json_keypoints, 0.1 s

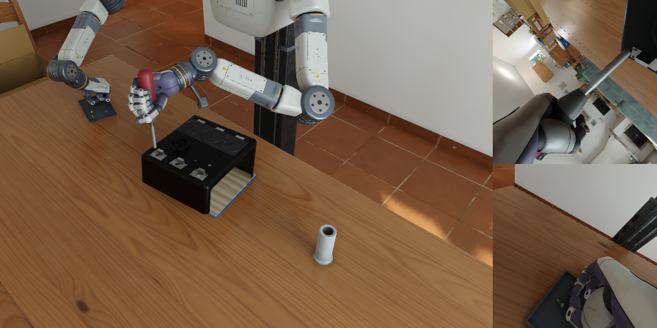R 480 -353 758, -2 -17 -99, -100 8 1, 0, tips 17 38 105, 19 51 107, 6 44 66, -10 42 58, -21 41 53. L 652 185 1041, 87 50 -5, -48 85 20, 0, tips 36 -58 106, 19 -34 73, 6 -35 74, -9 -30 72, -21 -28 70. Base. Camera 1078 919 1611, -55 -50 -66, -67 74 0
{"right": {"points": [481.9, -333.1, 875.9, 489.5, -354.2, 757.6, 469.5, -352.6, 757.7], "thumb": [17.4, 38.5, 105.3], "index": [19.4, 51.4, 107.2], "middle": [6.4, 44.4, 65.7], "ring": [-9.7, 42.1, 58.3], "little": [-21.4, 41.0, 52.7]}, "left": {"points": [548.0, 124.9, 1046.9, 647.0, 193.3, 1043.4, 656.6, 176.2, 1039.5], "thumb": [35.8, -58.2, 105.6], "index": [19.2, -34.2, 73.0], "middle": [5.7, -34.7, 73.6], "ring": [-8.9, -29.9, 71.6], "little": [-20.5, -27.5, 70.0]}, "base": [0.0, 0.0, 0.000]}

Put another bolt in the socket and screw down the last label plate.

{"right": {"points": [481.2, -333.8, 881.9, 489.0, -355.0, 763.6, 468.7, -353.3, 763.7], "thumb": [18.3, 42.5, 104.1], "index": [20.2, 47.6, 105.0], "middle": [6.3, 44.4, 63.6], "ring": [-9.8, 42.6, 57.2], "little": [-21.3, 41.7, 51.1]}, "left": {"points": [547.7, 124.5, 1048.5, 646.7, 192.9, 1044.1, 656.3, 175.8, 1040.1], "thumb": [33.7, -70.6, 99.1], "index": [19.6, -44.2, 56.0], "middle": [6.2, -42.7, 50.6], "ring": [-10.7, -41.3, 46.7], "little": [-21.7, -40.9, 44.1]}, "base": [0.0, 0.2, 0.000]}
